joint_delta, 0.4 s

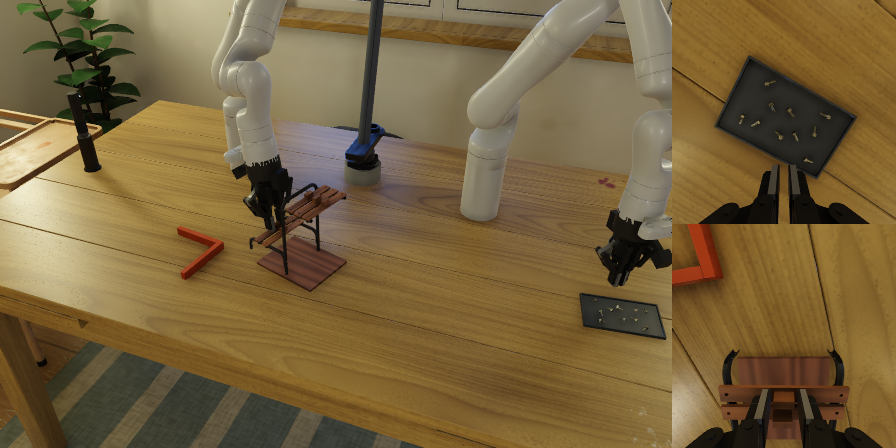R joints 65 33 44 119 -51 40 -93, 388 -73 93, 5 17 -98, -95 30 0, 25. L joints 111 -33 159 115 19 35 0, 311 638 77, 0 0 -100, 58 -82 0, 8. Camera 1344 449 814, -77 -30 -57, -36 93 -1

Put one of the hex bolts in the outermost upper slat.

R500500500500500500501500 L576482567500460466289501
